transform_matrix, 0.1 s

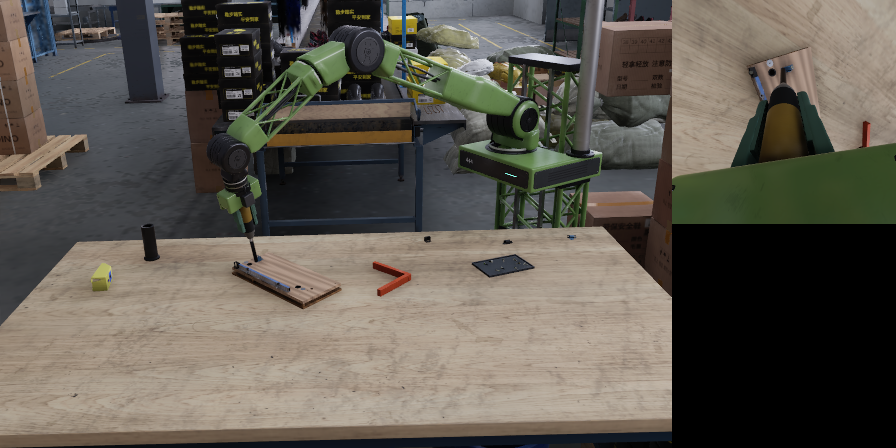R 1042 11 148, -22 -17 -96, -94 -22 26, 34. Base. Camera 1691 1682 845, -45 -81 -37, -87 50 -3
matrix: 0.256 -0.941 -0.222 1.042 -0.960 -0.221 -0.173 0.011 0.114 0.257 -0.960 0.148; gripper: 0.034
base: 0.000 0.000 0.000

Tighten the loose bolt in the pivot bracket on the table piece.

matrix: 0.261 -0.930 -0.258 1.047 -0.956 -0.212 -0.201 0.016 0.132 0.299 -0.945 0.147; gripper: 0.023
